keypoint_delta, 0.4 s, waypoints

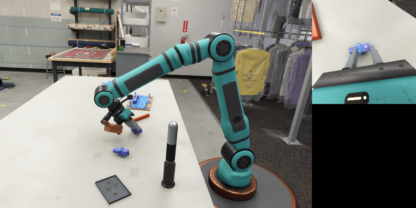R -74 496 1013, 62 76 20, 61 -30 -73, 37. Base. Camera 534, 2 34 94, 100 -5 0

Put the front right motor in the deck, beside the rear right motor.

R512452518501501476456527529
